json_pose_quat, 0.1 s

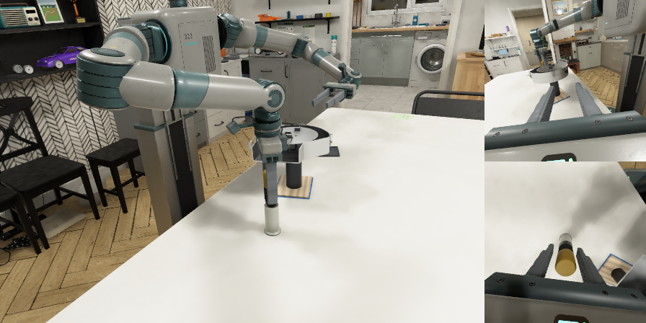R 549 -280 124, 0 0 -100, -61 79 0, 56. L 471 287 211, -18 -97 -16, -98 18 1, 50. Base. Camera 925 -927 563, -52 74 -42, 83 55 -8
{"right": {"position": [0.549, -0.280, 0.124], "rotation": [0.001, -0.321, 0.947, 0.000], "gripper": 0.056}, "left": {"position": [0.471, 0.287, 0.211], "rotation": [0.499, 0.490, -0.583, 0.414], "gripper": 0.050}, "base": [0.000, 0.000, 0.000]}

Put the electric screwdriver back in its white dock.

{"right": {"position": [0.549, -0.279, 0.160]}, "left": {"position": [0.470, 0.287, 0.211]}}
